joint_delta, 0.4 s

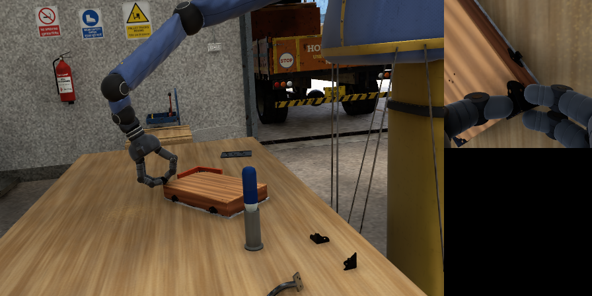R joints 78 13 -117 60 -73 24 144, 760 -89 827, -43 5 -90, 90 -10 -43, 10, tips 0 -17 157, 15 16 160, -15 16 160. Torso joints 907. Base. Camera 697 1206 1222, -11 -97 -23, -99 13 -8

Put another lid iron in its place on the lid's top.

R498500500509505482511490t500509495i500489493m500488492
